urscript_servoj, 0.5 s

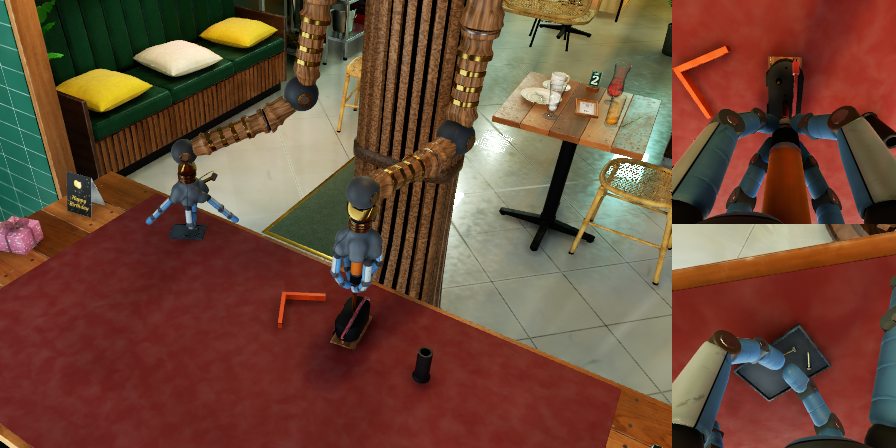R joints 52 2 -9 70 0 -72 -80, 402 -544 24, 0 0 -100, 80 60 0, 5, tips 0 -13 163, 145 0 159, 0 12 163, -146 0 157. L joints 5 -2 -15 98 0 -95 -24, 519 156 190, 2 0 -100, -82 57 -1, 25, tips 0 24 178, 22 0 177, 0 -20 178, -22 -3 177. Torso joints 703. Base. Camera 1623 719 1267, -70 -40 -58, -52 85 4
servoj([0.9011, 0.0415, -0.1502, 1.2146, 0.0062, -1.2536, -1.3954]) # right
rq_move(248) # right
set_thumb([0.000, -0.013, 0.163]) # right
set_index([0.145, 0.000, 0.159]) # right
set_middle([0.000, 0.012, 0.163]) # right
set_ring([-0.146, 0.000, 0.157]) # right
servoj([0.0860, -0.0394, -0.2654, 1.7140, -0.0087, -1.6575, -0.4238]) # left
rq_move(223) # left
set_thumb([0.000, 0.024, 0.178]) # left
set_index([0.022, 0.000, 0.177]) # left
set_middle([0.000, -0.020, 0.178]) # left
set_ring([-0.022, -0.003, 0.177]) # left
set_torso([0.703])
set_base([0.000, 0.000, 0.0000])

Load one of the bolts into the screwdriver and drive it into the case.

servoj([0.9019, 0.0415, -0.1496, 1.2127, 0.0069, -1.2517, -1.3972]) # right
set_index([0.146, 0.000, 0.158]) # right
servoj([0.0845, -0.0405, -0.2663, 1.7179, -0.0124, -1.6637, -0.4220]) # left
rq_move(242) # left
set_thumb([0.000, 0.000, 0.163]) # left
set_index([-0.012, 0.000, 0.153]) # left
set_middle([0.000, 0.016, 0.153]) # left
set_ring([0.012, 0.000, 0.154]) # left
set_base([0.000, 0.000, -0.0003])
